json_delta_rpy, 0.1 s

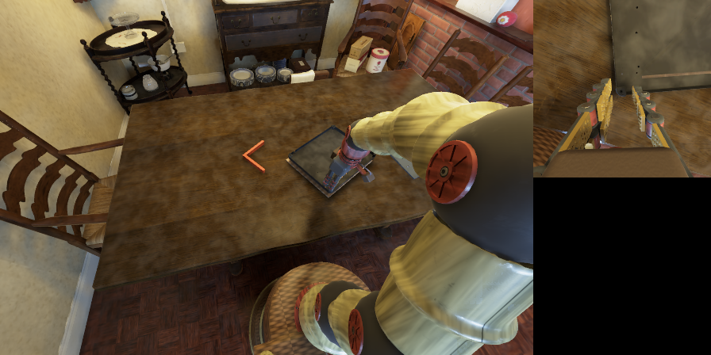R 422 -164 864, 15 -4 -99, 43 -90 10, 30. Base. Camera 44 175 1522, 56 -13 -82, -22 -97 0

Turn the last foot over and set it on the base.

{"arm": {"position": {"x": 0.0, "y": -0.5, "z": -0.1}}, "base": {"forward": 0.0, "left": -14.4, "turn_left": 0.0}}
